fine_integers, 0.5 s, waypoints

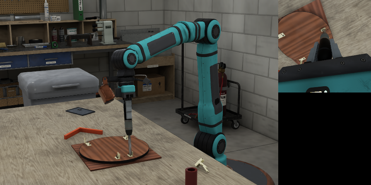R 628 266 180, 4 20 -98, 17 96 20, 31. Camera 1220 1724 644, -39 -89 -23, -91 41 -2
62795,26565,17996,2698,30899,3125,3070

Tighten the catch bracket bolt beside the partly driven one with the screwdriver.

62795,26547,17984,2706,30914,3086,4
